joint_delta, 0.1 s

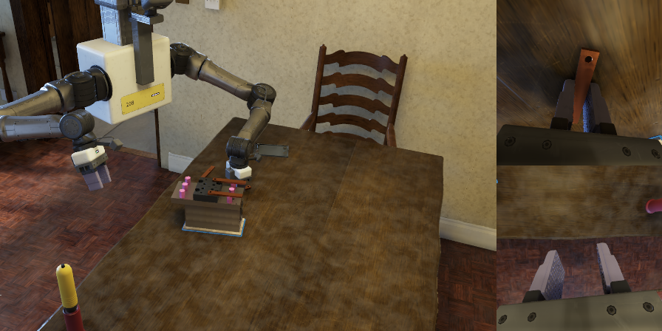R joints 88 87 -77 120 -98 79 0, 445 -460 262, 41 0 -91, 49 -84 22, 44. L joints 71 25 -91 94 -108 82 144, 509 74 15, 0 0 -100, 96 -28 0, 15. Torso joints 501. Base. Camera 1515 -1132 1046, -54 67 -51, 77 64 4

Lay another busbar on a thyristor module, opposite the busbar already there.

L517504512518516520507491
